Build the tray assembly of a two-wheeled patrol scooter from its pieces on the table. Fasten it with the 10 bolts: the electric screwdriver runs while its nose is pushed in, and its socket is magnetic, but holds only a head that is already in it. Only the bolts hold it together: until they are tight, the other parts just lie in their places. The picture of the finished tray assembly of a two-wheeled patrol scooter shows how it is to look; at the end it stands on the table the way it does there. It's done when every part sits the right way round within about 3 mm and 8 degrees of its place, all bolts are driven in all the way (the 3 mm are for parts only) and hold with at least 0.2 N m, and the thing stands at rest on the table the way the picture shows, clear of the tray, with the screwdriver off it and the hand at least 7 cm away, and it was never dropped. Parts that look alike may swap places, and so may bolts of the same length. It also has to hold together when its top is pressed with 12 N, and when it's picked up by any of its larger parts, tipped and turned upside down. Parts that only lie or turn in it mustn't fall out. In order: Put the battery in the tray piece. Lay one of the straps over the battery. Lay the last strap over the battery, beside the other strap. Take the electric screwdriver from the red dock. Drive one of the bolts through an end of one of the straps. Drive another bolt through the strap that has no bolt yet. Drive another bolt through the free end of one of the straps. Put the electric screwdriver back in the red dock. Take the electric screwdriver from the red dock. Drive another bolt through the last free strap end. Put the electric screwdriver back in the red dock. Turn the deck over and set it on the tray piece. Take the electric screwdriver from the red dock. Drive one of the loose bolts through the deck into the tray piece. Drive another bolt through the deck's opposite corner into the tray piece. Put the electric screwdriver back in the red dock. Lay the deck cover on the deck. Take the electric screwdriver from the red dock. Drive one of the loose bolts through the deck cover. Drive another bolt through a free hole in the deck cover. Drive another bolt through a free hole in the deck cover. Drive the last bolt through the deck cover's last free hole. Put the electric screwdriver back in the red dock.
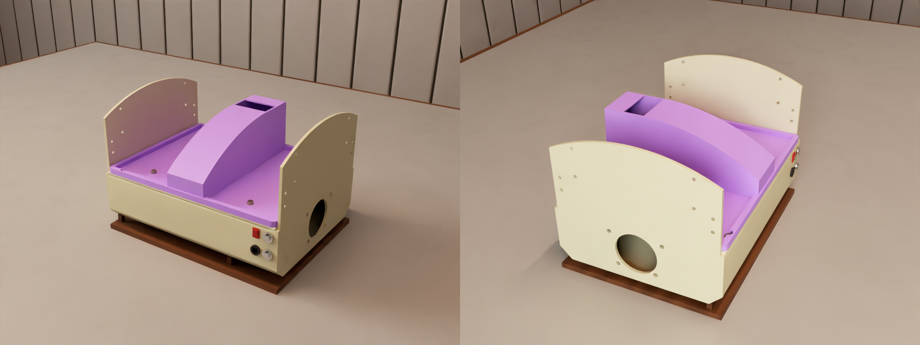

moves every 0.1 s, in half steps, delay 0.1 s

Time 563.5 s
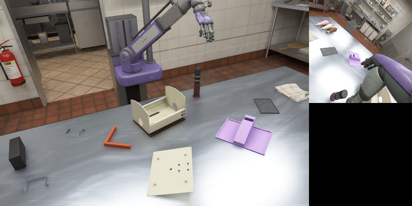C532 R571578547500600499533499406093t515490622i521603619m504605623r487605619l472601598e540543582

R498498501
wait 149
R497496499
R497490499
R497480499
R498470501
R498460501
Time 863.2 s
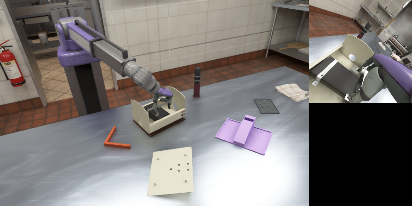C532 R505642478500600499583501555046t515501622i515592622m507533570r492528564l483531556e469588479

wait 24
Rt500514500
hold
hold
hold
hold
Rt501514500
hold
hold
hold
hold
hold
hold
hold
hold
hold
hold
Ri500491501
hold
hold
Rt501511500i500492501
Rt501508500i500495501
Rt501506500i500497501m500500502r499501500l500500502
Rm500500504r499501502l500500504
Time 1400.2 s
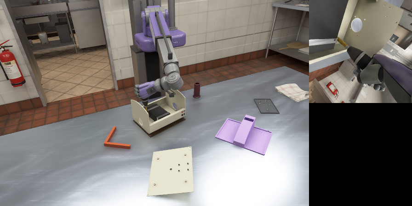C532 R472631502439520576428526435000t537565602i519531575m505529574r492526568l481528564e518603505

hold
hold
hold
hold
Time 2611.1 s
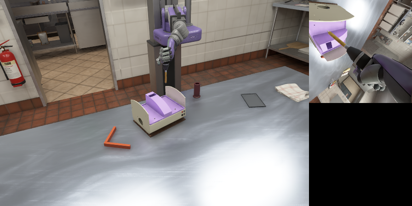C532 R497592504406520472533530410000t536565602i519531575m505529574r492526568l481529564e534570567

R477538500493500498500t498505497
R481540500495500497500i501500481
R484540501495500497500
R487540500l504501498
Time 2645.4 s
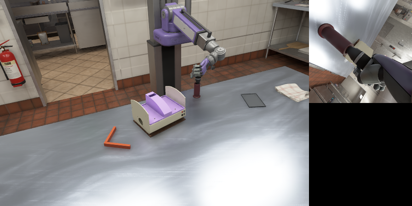C532 R548632548403520514491523403000t536565602i519531575m506529574r492526568l481529564e587603587

Rl504502498
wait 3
Rm501500498r499501488
Ri501500481
R493498504
R489498506
R490500501
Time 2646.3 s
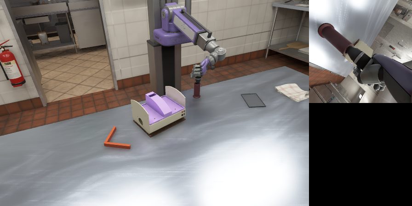C532 R547632548403519514490523403000t536565602i519531575m506529574r492526568l481529565e586603588

R494500496
R500500494l504501497
R502498493
R505498496
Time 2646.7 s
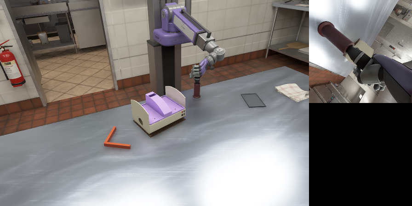C532 R547632547403519514490523403000t536565602i519531575m506529574r492526568l481529564e586603587

R506498498
R507500502
R508500504r499501489
R506500506
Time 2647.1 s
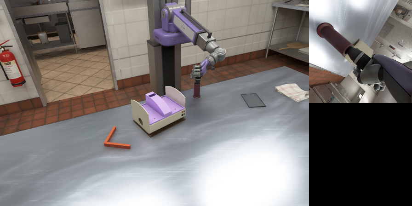C532 R548632547403519514490523403000t536565602i519531575m506529574r492526568l481529564e587604587

R504498507l504501498
R503498508
R501500508
R499500509
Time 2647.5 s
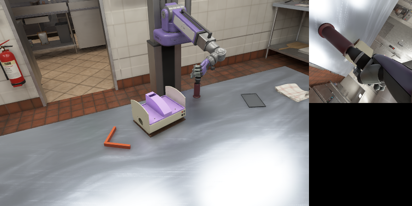C532 R548632548403518514490522403000t536565601i519531575m506529574r491526568l481529564e587604588

R496498506
R493498504
R492500503m500500499
R497498499
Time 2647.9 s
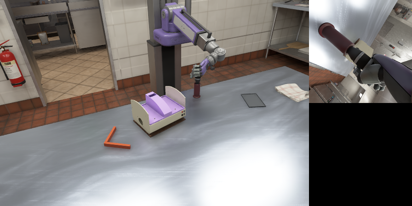C532 R547632548403519515490522403000t536566601i519531575m506529574r492526568l481529564e586604588

R503498497
hold
R500500500
hold
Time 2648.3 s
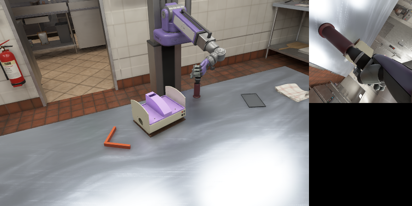C532 R547632548403519514490523403000t536566601i519531575m506529574r492526568l481529564e587604587

Rr500501489
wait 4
Rt498504498m499500498
hold
hold
Rr499501489
hold
R501500502m501500498
hold
R500502500
R500506500
R500508500
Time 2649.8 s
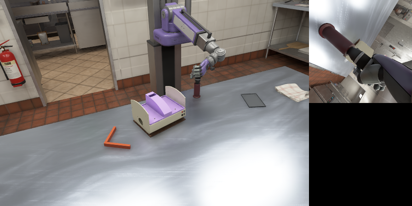C532 R547633548403519514490523403000t536565602i519531575m506529574r492526568l481529564e586604587

R498498501
R501494502
hold
hold
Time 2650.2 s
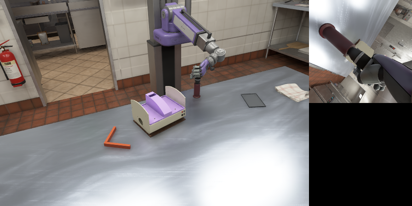C532 R547633548403519514490523403000t536565602i519531575m506529574r492526568l481529564e586604587

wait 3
Rl504502498
hold
hold
Rt498499501i500500502m500500501r501500500l500499500
Rt497488509i501505520m500501509r500500505
Rt493467519i503528541m499521535r498508527l499501511
R498500501500500500500t484443519i503557541m499547545r496533546l495520533
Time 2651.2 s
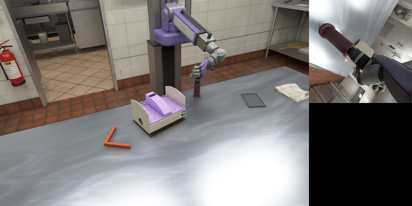C532 R548633548403519514490523403000t535552612i520536596m506532588r491527579l480528567e587604587

R498500501t482441511i503560525m498564536r495565544l492552538
Rt489459502i499541505m499555515r498570523l492566522
Rt492478497i499520497r500543504l496549504
R498498501t496491498i499511497m500515499l499527493
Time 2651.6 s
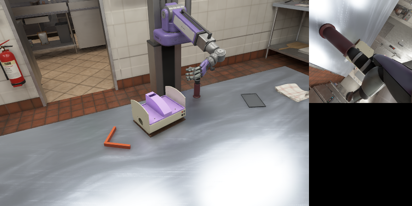C532 R548633548403519514490523403089t518494623i521597621m504599624r488598622l471591604e587605587

Rr500508497l500511495
hold
hold
hold
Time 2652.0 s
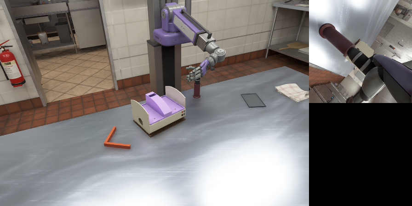C532 R548633548403519514490523403093t515490622i521603619m504605623r488606619l471601598e587605587

R500498500
R504494501
R511488501
R518478498
R527464497
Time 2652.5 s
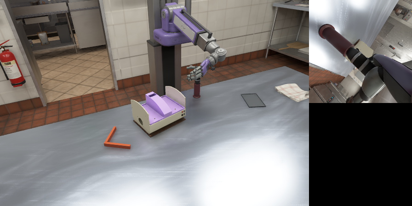C532 R549632548403519514490523403093t515490622i521603619m504605623r488606619l471601598e588603587

R534446495
R536432494
R532424495
R527424497
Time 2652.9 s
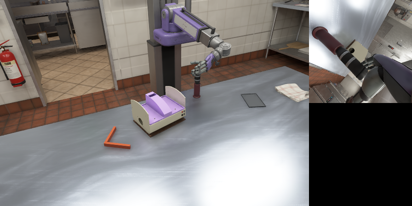C532 R556620546403519514490523403093t515490622i521603619m504605623r488606619l471602598e594593586

R518438498500500500500
R509458497
R504478499
hold
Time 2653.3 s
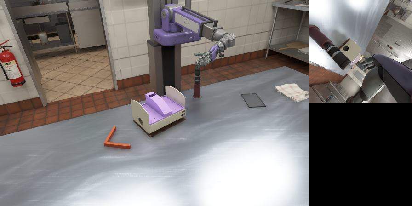C532 R560610546403520514490523403093t515490622i521603619m504605623r488606619l471602598e597585585

hold
hold
hold
hold
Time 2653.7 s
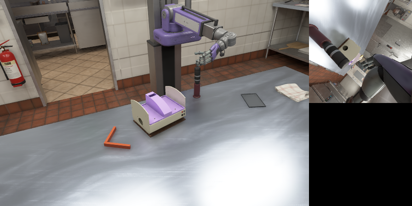C532 R560609546403519514490523403093t515490622i521603619m504605623r488606619l471602598e597585585

hold
hold
hold
hold
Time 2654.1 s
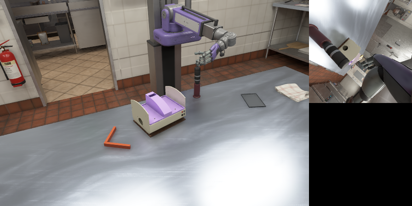C532 R560609546403519514490523403093t515490622i521603619m504605623r488606619l471602598e597585585

done
